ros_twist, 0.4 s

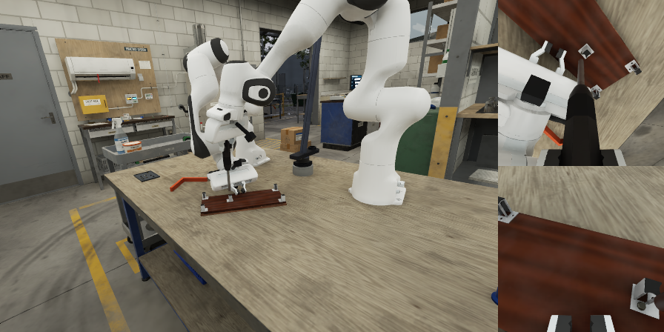R 387 -22 791, 22 80 -56, 97 -26 0, 14. L 438 -14 985, 7 -25 -97, 97 25 1, 28. Camera 923 667 1168, -62 -72 -30, -74 67 -7

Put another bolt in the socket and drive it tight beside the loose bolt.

right_twist: {linear: {x: -0.043, y: -0.060, z: 0.071}, angular: {x: -0.04, y: 0.01, z: 0.00}}
right_gripper: {position: 0.017}
left_twist: {linear: {x: 0.000, y: 0.001, z: 0.039}, angular: {x: 0.00, y: 0.00, z: 0.00}}
left_gripper: {position: 0.000}
